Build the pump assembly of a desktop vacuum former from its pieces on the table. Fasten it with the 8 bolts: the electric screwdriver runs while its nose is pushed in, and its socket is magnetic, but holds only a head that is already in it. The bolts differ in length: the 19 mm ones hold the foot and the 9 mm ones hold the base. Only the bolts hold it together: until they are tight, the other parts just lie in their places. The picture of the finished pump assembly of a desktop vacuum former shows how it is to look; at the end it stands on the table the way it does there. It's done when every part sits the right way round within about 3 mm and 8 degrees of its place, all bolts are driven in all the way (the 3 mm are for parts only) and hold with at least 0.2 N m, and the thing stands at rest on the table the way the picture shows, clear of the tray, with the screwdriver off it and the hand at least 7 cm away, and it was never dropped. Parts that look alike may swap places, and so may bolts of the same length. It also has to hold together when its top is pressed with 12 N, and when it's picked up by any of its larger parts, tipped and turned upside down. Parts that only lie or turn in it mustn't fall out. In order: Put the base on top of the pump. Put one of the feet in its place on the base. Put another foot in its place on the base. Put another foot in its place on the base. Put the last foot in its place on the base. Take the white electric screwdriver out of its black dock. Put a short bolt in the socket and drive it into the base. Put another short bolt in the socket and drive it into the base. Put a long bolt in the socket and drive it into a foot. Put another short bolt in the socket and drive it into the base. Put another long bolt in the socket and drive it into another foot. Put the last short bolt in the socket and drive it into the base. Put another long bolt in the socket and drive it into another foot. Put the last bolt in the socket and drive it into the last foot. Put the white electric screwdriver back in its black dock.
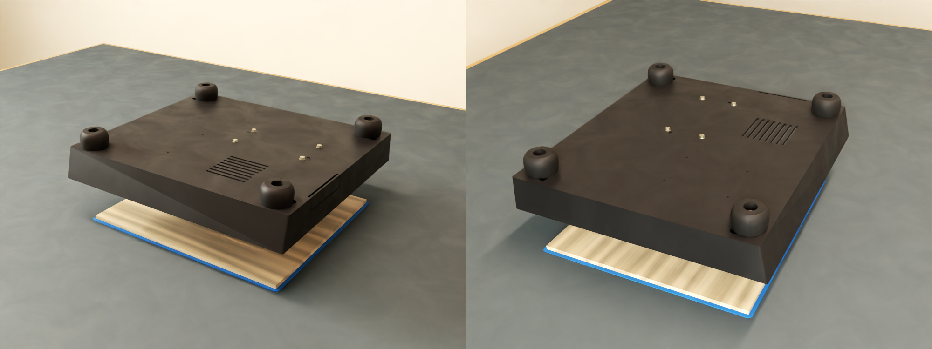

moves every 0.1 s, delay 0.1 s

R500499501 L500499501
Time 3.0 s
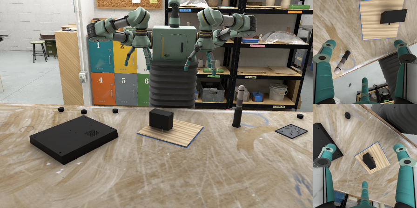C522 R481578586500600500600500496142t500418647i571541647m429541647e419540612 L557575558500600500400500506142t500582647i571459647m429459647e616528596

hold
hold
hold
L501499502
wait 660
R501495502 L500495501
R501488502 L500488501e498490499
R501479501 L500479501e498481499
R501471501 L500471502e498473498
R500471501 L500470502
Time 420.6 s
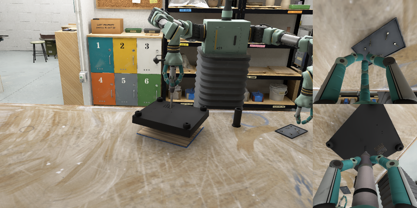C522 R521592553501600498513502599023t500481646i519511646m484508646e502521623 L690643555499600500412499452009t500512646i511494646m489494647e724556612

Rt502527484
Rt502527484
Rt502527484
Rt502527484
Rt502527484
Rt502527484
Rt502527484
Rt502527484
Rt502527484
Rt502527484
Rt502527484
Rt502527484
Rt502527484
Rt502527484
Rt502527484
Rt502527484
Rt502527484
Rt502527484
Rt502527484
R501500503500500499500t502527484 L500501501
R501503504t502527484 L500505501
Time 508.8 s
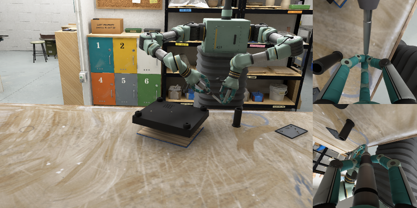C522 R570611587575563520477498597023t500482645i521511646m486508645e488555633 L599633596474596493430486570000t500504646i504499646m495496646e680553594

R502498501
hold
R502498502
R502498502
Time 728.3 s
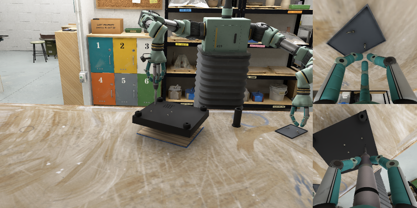C522 R501593565497600498480501598023t500481646i519511646m483509646e488525636 L687643548499596473589513544012t500514647i512493647m488493647e727575621

hold
hold
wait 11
R501500501 L500502501
R500503500 L500505501
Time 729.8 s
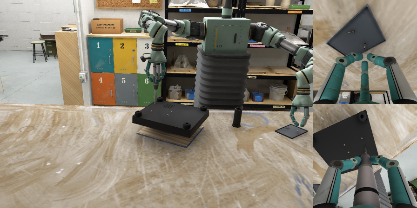C522 R501593565497600498480501598023t500481646i519511646m483509646e488525636 L687643548499596473589513544012t500514647i512493647m488493647e727575621

R500506500 L500513501500501500500
R500506501 L501519500500502500500
R501504501 L501522501
Rt501529483 L501520501
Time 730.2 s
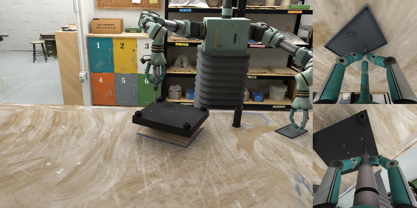C522 R501595565497600498480501598023t500481646i519511646m483509646e488526636 L686646548499596473589513543012t500514647i512493647m488493647e726577621

Rt501529483 L501516502
R501498502 L501512501
hold
hold
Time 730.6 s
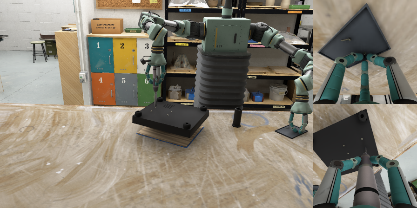C522 R501596565497600498480501598023t500482646i519511646m483509646e488527636 L687652547498596473590513542011t500514646i512493647m488493647e725580622

hold
hold
R501498500500500501500
Rt501528482 Lt500502501
Rt501528482
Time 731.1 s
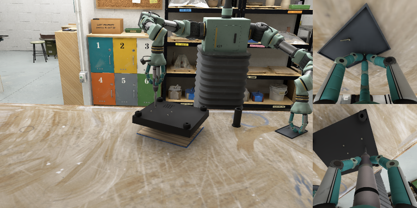C522 R501596565498600498480501598023t500482646i519511646m483509646e488527635 L687652547499596473590513542011t500513646i512493646m488493647e725581622

Li501499501
Rt501528483 L500503502
Rt501528483 Lt500503502
Rt501528483
Rt501528483
Rt501528483 Li502499501
Rt501528483
Rt501528483 Lt500504502
Rt501528483
Rt501528483
Rt501528483
Rt501528483
Rt501528483 Lt500504502
Rt501528483 Lt500505502i502499501
Rt501528483
Rt501528483
Rt501528483
Rt501528483
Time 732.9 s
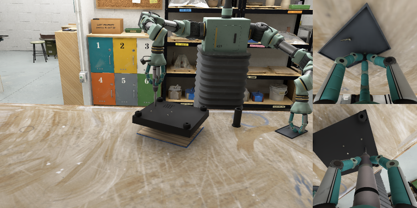C522 R501596565497600498480501598023t500482646i519511646m483509646e488527635 L687652547499596472590513542012t500514646i513493647m488493647e725581622

Rt501528483
Rt501528483 Li502499501
Rt501528483
Rt501528483 Lt500505502
Rt501528483 Li503499500
Rt501528483
R503500501t501528483 Lt500496501i496502500m505503500
R505504501t501528483 Lt500496500i496502500
R505505500t501528483 Lt500495500
Rt501528483i461480466 Lt500495500i496503500m505503500
R501501501t501528483m539480466 Li496503500
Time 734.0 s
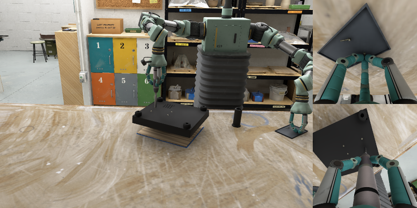C522 R501597565497600498480501598023t500482646i519511646m483509646e488527635 L687652547499596472590513542003t500509646i509494646m492496647e725581622

Rt501528483 Lt500496500
Rt501528483 Lt500498499i498501499m503501498
Rt501528483 Lt500485492i483510489m519510488
Rt501528483 Lt500474482i470518473m532518472
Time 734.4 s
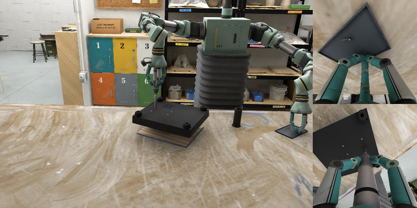C522 R501598565497600498480501598023t500482646i519511646m483509646e488528635 L687652547499596472590514542000t500507647i507496647m493496648e725581622

Rt501528483 Lt500468475i463522461m539522459
Rt501528483 L500502503i465521462
Rt501528483 L500498503i465521463m538522460
Rt501528483 L500491502t500471477
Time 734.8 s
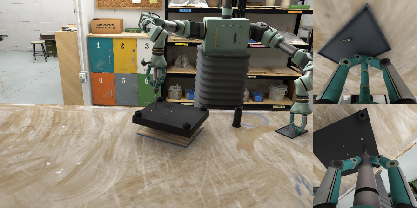C522 R501598565496600498480501598023t500482646i519511646m483509646e488528635 L687653547499596472590513542000t500504645i504498645m495496647e725581622

Rt501528483 L500486502
Rt501528483 L501480501
Rt501528483 L500475502
Rt501528483 L500474501
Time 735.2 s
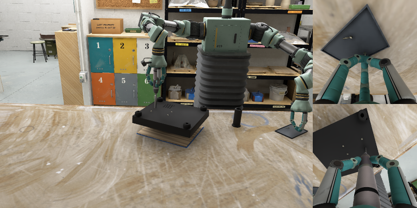C522 R501598565496600498480501598023t500482646i519511646m483509646e488528635 L686649548498596473590513542000t500504645i504498645m495496647e725579622

Rt501528483 L500478501
Rt501528483 L501485501
Rt501528483
Rt501528483
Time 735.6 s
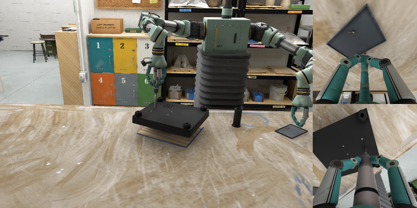C522 R501598565496600498480501598023t500482646i519511646m483509646e488528635 L686643548499596473590513542000t500504645i504498645m495496647e727576621

Rt501528483
Rt501528483
Rt501528483
Rt501528483
Rt501528483
Rt501528483
Rt501528483
Rt501528483
Rt501528483
R501498502500500499500t501528483
Rt501528483
Rt501528483
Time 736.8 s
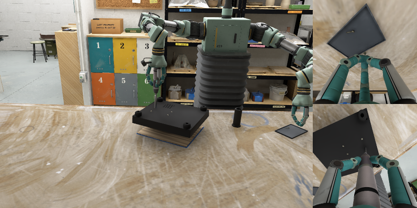C522 R501598565496600498480501598023t500482646i519511646m483509646e488528635 L687642548498596473590513542000t500504645i504498645m495496647e727575621

Rt501528483
Rt501528483
Rt501528483
Rt501528483
Rt501528483
Rt501528483
R501500501t501528483
R501505501t501528483
R501511501t501528483i461481466
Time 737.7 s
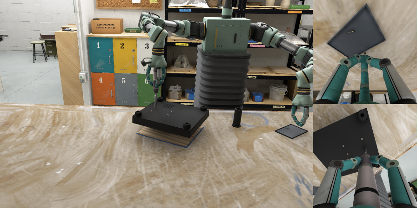C522 R501598565497600498480501598023t500482646i519511646m483509646e488528635 L687642548498596473590513542000t500504645i504498645m495496647e727575621

R501516502t501528483
R500518502t501528483i461481467
R499520502t501528483
R499522502t500530480i463479470m537478467
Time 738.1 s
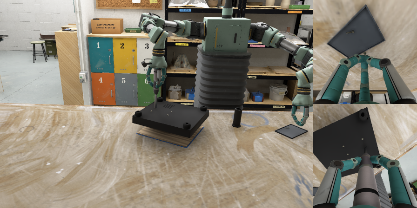C522 R502599565496600497480502598023t500482646i519511646m484510646e488529635 L687642548498596473590514542000t500504645i504498645m495496647e727575621

R498523502m537478468
R497524502
Rt500529481
hold
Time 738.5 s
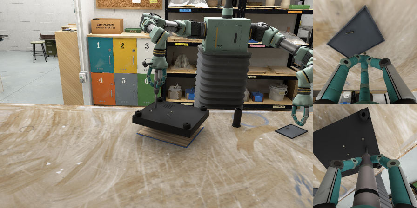C522 R503599564496600497480502598023t500483645i520511646m485511646e488529634 L687642548498596473590514542000t500504645i504498645m495496647e727576621

hold
hold
hold
hold
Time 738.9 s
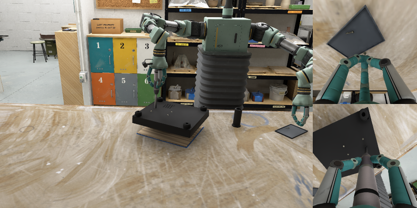C522 R503599564496600497480502598023t500483645i520511646m485511646e489529633 L687642548498596473590514542000t500504645i504498645m495496647e726576621

hold
hold
hold
hold
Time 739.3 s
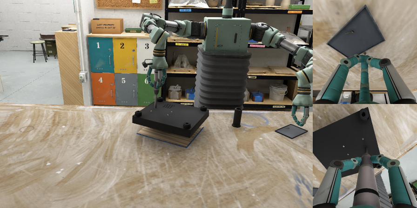C522 R502600564496600497480502598023t500483645i520511646m485511646e489529633 L687642548498596473590514542000t500504645i504498645m495496647e726576621

hold
R496524504
R496525504
R496526504
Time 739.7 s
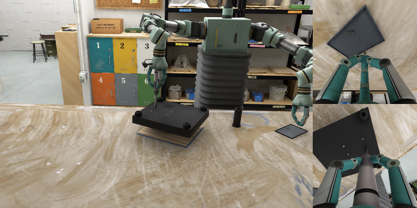C522 R502600564496600497480502598023t500483645i520511646m485511646e489529633 L687642548498596473590514542000t500504645i504498645m495496647e726576621

hold
R496526503
hold
hold
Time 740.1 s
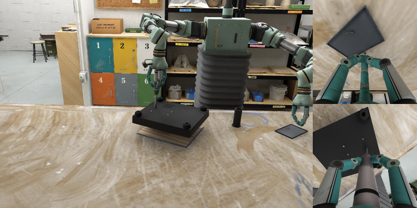C522 R503600564496600497480502598023t500483645i521511646m485511646e489530633 L687642548498596473590514542000t500504645i504498645m495496647e726576621

hold
hold
hold
hold
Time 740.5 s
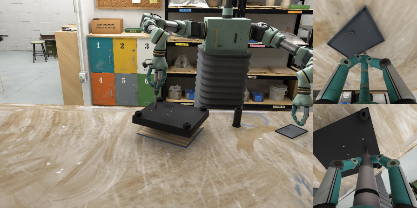C522 R503600564496600497480502598023t500483645i521511646m485511646e489530633 L687642548498596473590514542000t500504645i504498645m495496647e726576621

R496526504
hold
hold
hold
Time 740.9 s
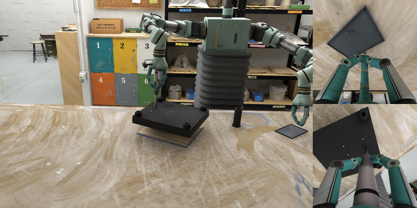C522 R503600564496600497480502598023t500483645i521511646m485511646e489530633 L687642548498596473590514542000t500504645i504498645m495496647e726576621

hold
hold
hold
R493525504
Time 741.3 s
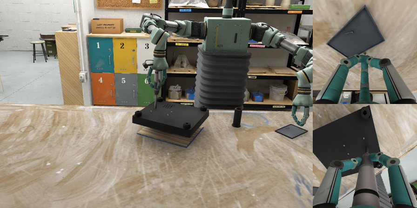C522 R503600564497600497479502598024t500484645i524505645m490515645e489530633 L687642548498596473590514542000t500504645i504498645m495496647e726576621

hold
hold
hold
hold
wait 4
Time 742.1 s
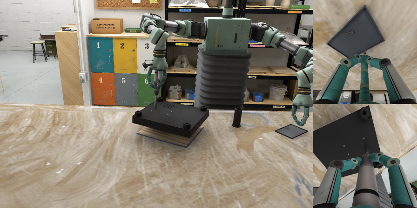C522 R503600564497600497480502598024t500484645i524506645m489514645e489530633 L687642548498596473590514542000t500504645i504498645m495496647e726576621

hold
hold
hold
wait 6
R494526504t500523486i465485478m528479477
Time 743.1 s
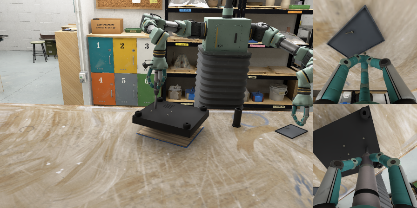C522 R503600564497600497480502598024t500484645i524506645m489514645e489530633 L687642548498596473590514542000t500504645i504498645m495496647e726576621

R494525503t500509495i485494494m512491493
R494524503t500499500i500500501m500500501
Rt500498500i501501500m498501500
R493524504t500497500i502501500m498501500
R492524505501501502500t500496500i502502500m497501500
R492523506502501504500t500491501i504506500m490502500
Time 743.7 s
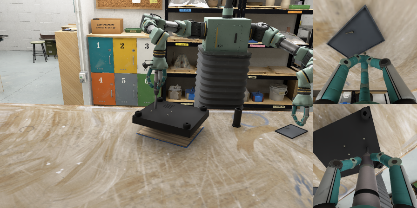C522 R503600564497600497479502598029t500481645i526508646m486516646e489530633 L687642548498596473590514542000t500504645i504498645m495496647e726576621

R491523506503501505500t500492501i503507500m488502500
R491523506503500505500t500501502i495504501m498493501
R491522505503500504500t500503501i495502501m500494501
R493521505t500504500m502496500
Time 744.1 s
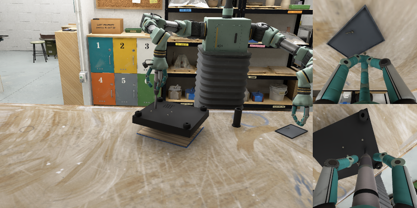C522 R502600564493600498480501598042t500473646i528514646m477517646e489529633 L687642548498596473590514542000t500504645i504498645m495496647e727576621

Rt500506500i495498500m505497500
Ri495497500
Rt500505500i495497500
Rt500499500i495497500m500500499
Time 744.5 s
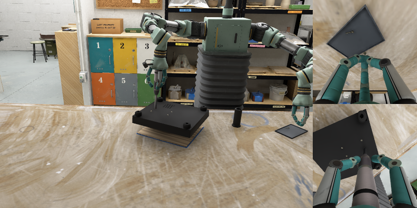C522 R502600564492600498480500598030t500479647i522513647m480512647e489529633 L687642548498596473590514542000t500504645i504498645m495496647e727576621

Rt500499499i495497500
Rt500503499i499499499m503498499
Rt500515494i485491492m517490492
Rt500527486i471483479m531482480
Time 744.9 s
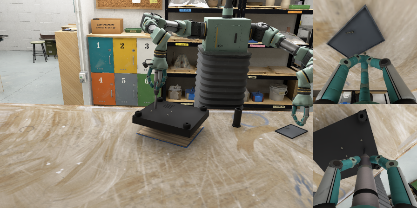C522 R502600564492600498480500598028t500479647i519511647m480512647e489529633 L687642548498596473590514542000t500504645i504498645m495496647e727576621

Rt500534478i462478468m540477467
hold
hold
hold
